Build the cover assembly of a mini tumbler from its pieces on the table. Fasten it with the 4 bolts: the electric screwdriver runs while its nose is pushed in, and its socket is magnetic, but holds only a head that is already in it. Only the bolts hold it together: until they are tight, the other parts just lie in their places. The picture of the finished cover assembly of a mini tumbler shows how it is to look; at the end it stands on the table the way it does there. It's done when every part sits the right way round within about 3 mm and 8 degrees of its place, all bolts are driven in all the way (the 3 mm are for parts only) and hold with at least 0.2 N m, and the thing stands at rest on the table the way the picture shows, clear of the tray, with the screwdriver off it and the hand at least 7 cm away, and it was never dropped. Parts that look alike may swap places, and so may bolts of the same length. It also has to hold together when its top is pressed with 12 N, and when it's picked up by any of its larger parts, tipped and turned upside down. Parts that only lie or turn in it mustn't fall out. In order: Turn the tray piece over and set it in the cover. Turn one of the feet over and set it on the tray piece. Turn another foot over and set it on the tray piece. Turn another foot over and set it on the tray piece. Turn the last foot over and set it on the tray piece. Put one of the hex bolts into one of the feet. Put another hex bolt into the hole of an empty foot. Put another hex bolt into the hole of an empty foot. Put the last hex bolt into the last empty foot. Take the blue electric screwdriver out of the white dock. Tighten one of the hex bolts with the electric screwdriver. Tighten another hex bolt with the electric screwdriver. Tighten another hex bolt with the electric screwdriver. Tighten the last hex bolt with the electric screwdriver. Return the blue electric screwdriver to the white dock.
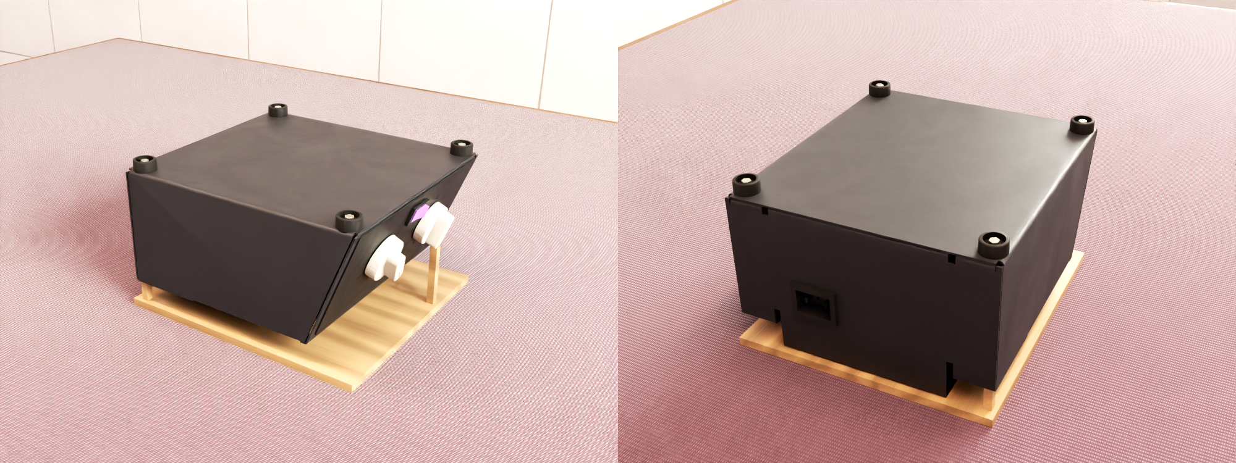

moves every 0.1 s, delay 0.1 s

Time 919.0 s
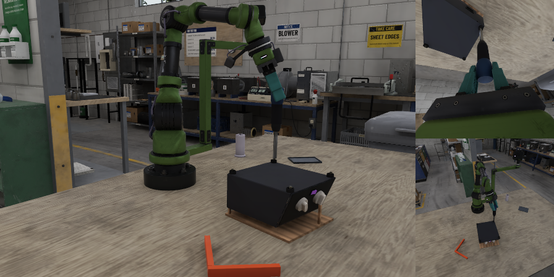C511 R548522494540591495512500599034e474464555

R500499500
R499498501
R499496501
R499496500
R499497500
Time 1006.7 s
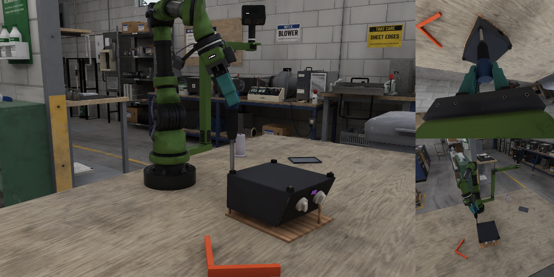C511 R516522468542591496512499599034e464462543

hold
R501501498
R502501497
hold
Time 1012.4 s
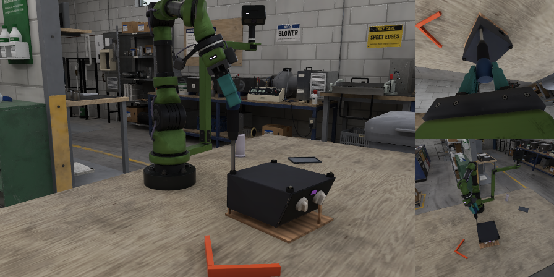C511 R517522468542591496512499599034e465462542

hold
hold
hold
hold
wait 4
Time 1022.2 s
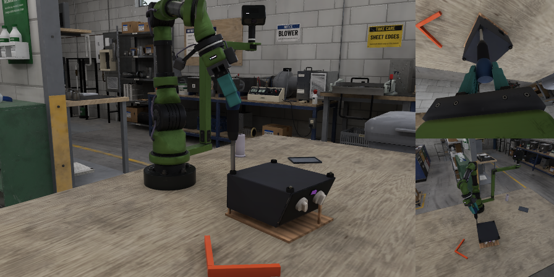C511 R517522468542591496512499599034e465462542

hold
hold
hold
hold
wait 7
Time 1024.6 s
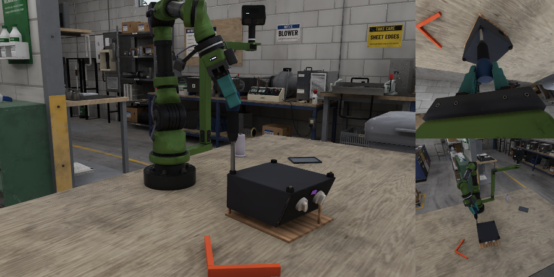C511 R517523468542591496512499599034e465462542

R500504500
hold
hold
hold
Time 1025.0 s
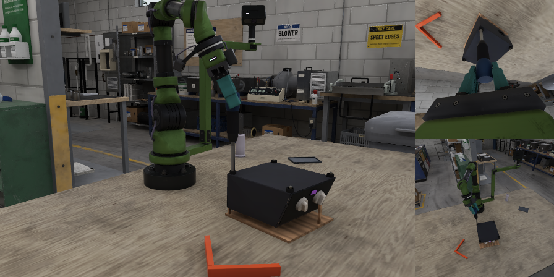C511 R517523468542591496512499599034e465462542

hold
R500504500
hold
hold
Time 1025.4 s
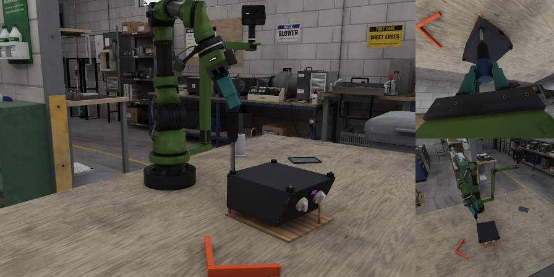C511 R517523468542591496512499599034e465462542

hold
hold
R500504500
hold
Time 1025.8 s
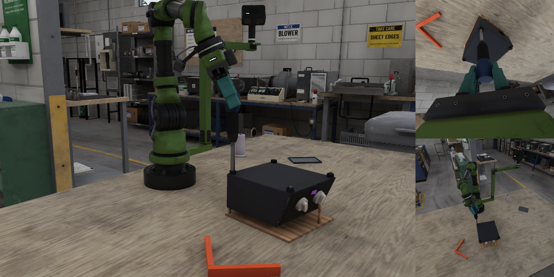C511 R517523468542591496512499599034e465462542

hold
hold
hold
R500504500
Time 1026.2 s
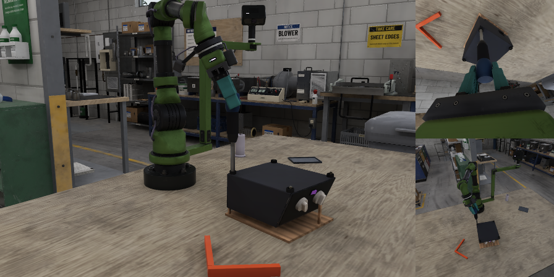C511 R517523468542591496512499599034e465462542

hold
hold
hold
R500504500
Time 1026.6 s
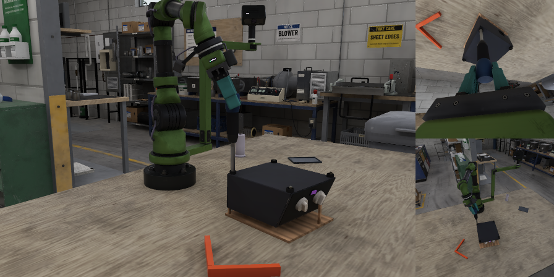C511 R517524468542591496512499599034e465462542

hold
hold
hold
hold
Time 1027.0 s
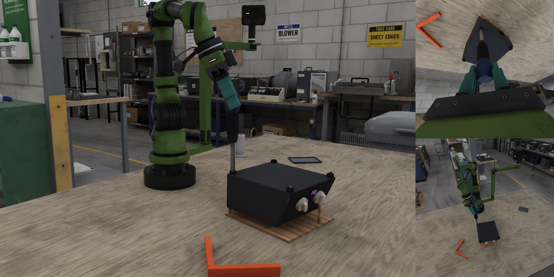C511 R517524468542591496512499599034e465462542

R501504500
hold
hold
hold
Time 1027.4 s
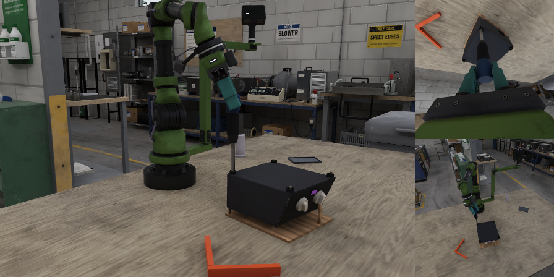C511 R517524468542591496512499599034e465462542

R500504500
hold
hold
hold
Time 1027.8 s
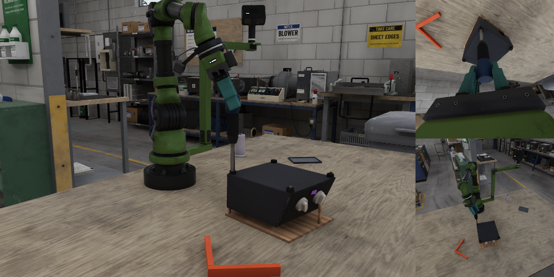C511 R517524468542591496512499599034e465462542

hold
hold
hold
hold
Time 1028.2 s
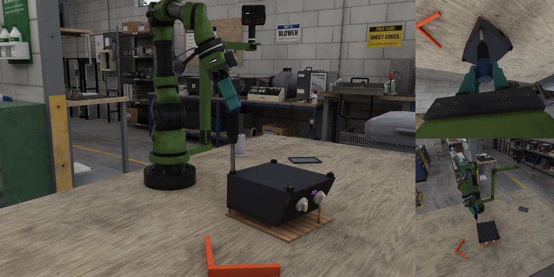C511 R517524468542591496511499599034e465462542

hold
hold
hold
Re491501497
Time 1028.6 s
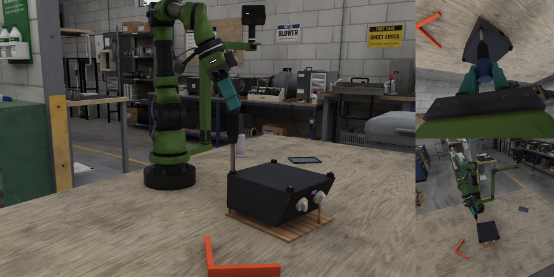C511 R517524468542591496511499599034e465462542

hold
hold
hold
hold
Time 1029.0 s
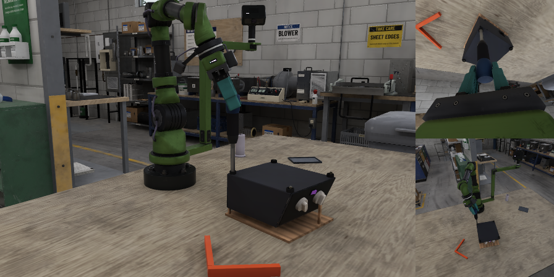C511 R517524468542591496512499599034e463462541

hold
R500504500
hold
R500504500
R500504500
R500505500
hold
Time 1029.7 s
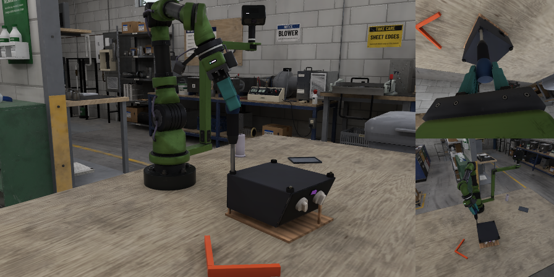C511 R517525468542591496512499599034e463462541

hold
hold
hold
hold
R500505500
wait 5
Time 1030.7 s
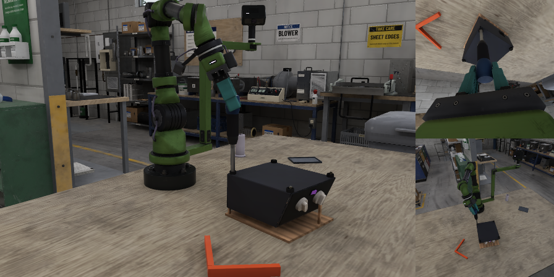C511 R517525468542591496512499599034e463462541

hold
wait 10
R500504500
R500502500
R500499500
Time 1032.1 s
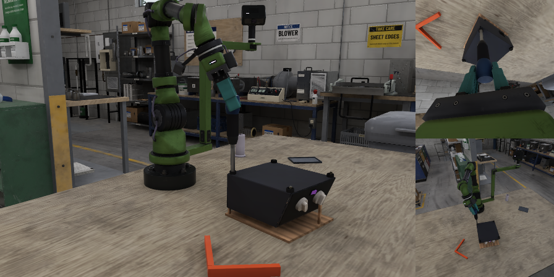C511 R517525468542591496512499599034e463462541

R500494500
R501489500
R503483498
R506481494
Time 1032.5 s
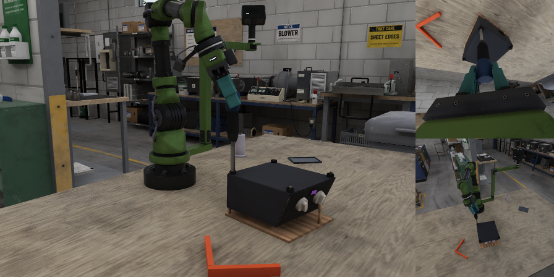C511 R517522468542591496512499599034e463462541

R512485486
R519490478
R526495471
R531497466
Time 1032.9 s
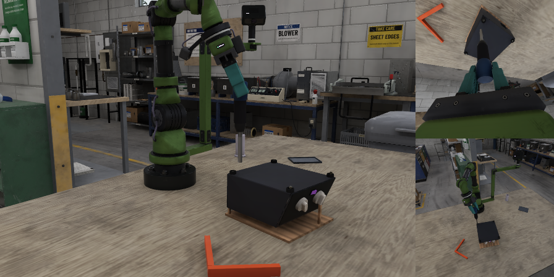C511 R522516462542591496512499599034e467462536

R533498464500500501500
R534498464
R534498465
R532498466499501500500
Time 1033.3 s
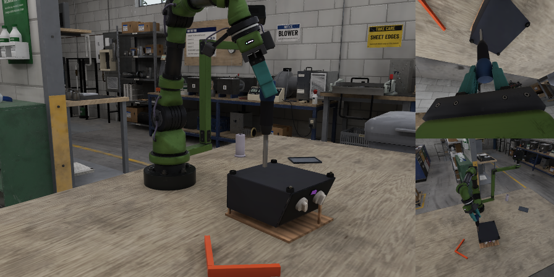C511 R536515447540591497511499599034e481464520

R524500474
R514503484
R506502493
hold
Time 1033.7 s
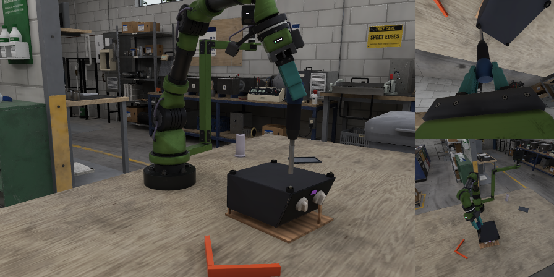C511 R546516436540592496512499599034e491470509

R500499500
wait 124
R500500500
R499505500
R498512499
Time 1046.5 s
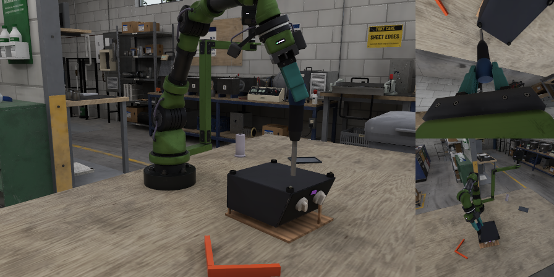C511 R547516435540591495512500599034e491470508

R498512499
R498507500
hold
hold
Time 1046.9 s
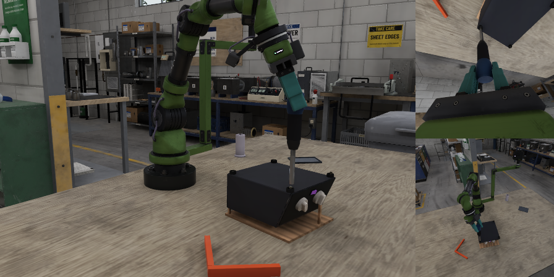C511 R546521435540591496512500599034e491470509

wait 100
R500500500
R500503500
R500504500
R500502500
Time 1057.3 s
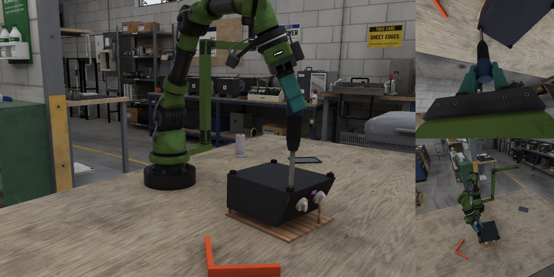C511 R546522435540591495512500599034e491470509

hold
R500500500
hold
hold
hold
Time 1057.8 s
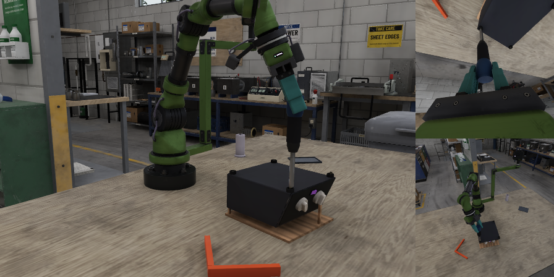C511 R546522435540591495512500599034e491470509

hold
hold
hold
hold
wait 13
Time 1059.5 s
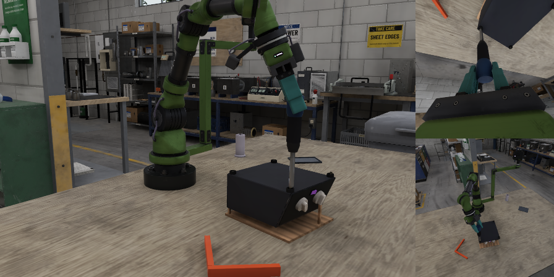C511 R546522435540591495512500599034e491470509

hold
hold
hold
hold
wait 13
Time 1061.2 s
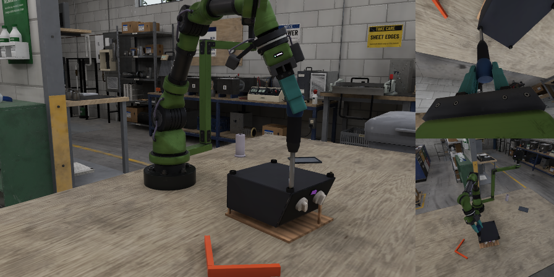C511 R546522435540591495512500599034e491470509

hold
hold
hold
hold
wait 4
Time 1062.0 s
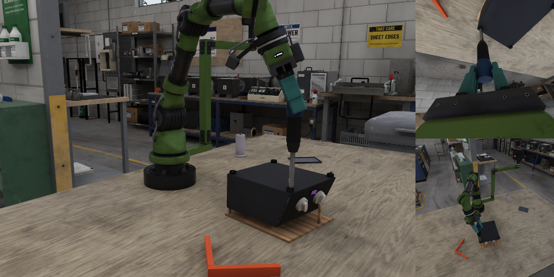C511 R546522435540591495512500599034e491470509

hold
hold
hold
hold
hold
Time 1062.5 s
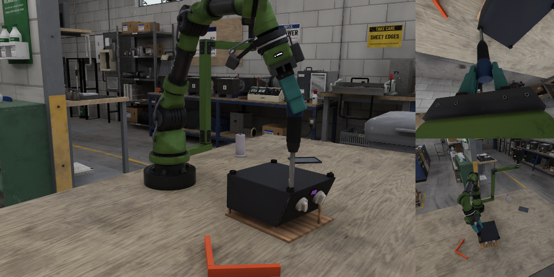C511 R546522435540591495512500599034e491470509

hold
hold
hold
hold
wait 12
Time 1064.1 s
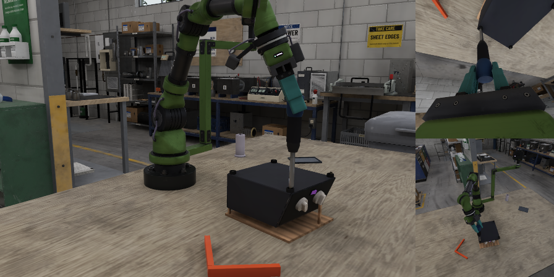C511 R546522435540591495512500599034e491470509

hold
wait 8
R499501500
R498501500
hold
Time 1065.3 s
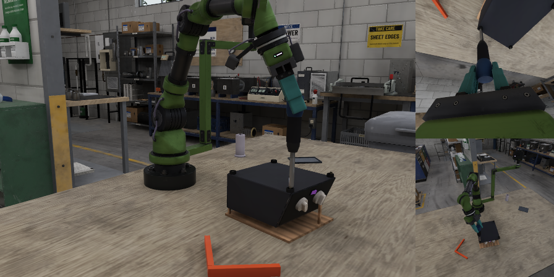C511 R546522435540591495512500599034e491470509

hold
hold
hold
hold
hold
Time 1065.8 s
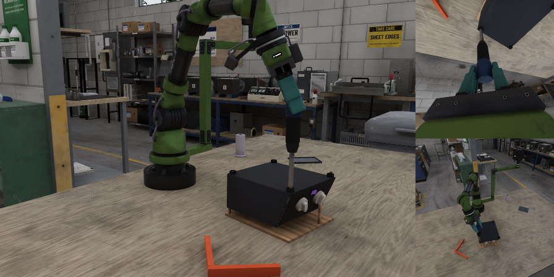C511 R545522435541591495512500599034e490470509

hold
hold
hold
hold
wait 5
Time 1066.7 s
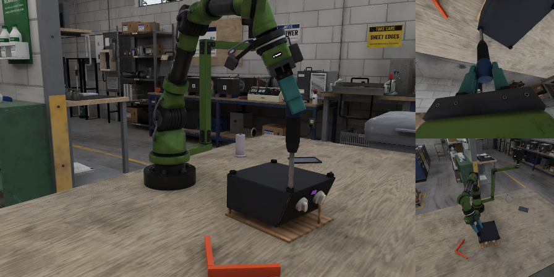C511 R545522435541591495512500599034e490470509

hold
hold
hold
hold
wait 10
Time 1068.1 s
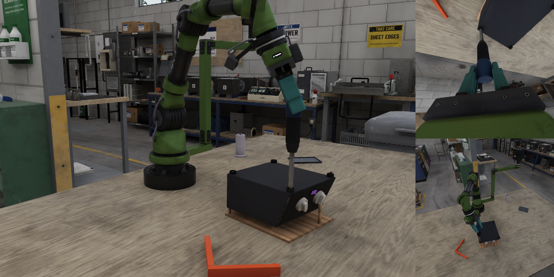C511 R545522435541591495512500599034e490470509

hold
hold
hold
hold
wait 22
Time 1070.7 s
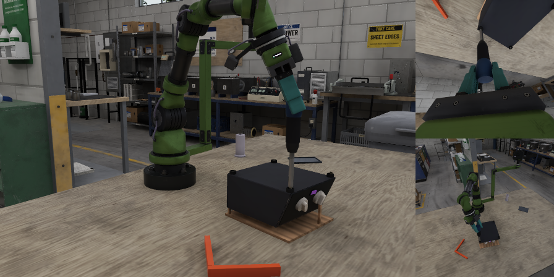C511 R545522435541591495512500599034e490470509

hold
hold
hold
hold
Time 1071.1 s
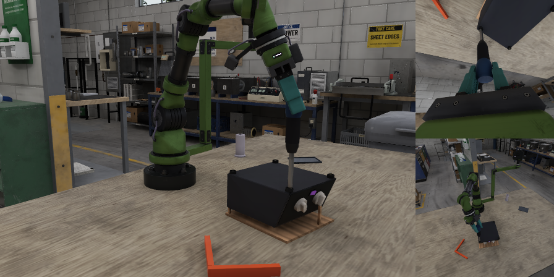C511 R545522435540591495512500599034e490470509

hold
hold
hold
hold
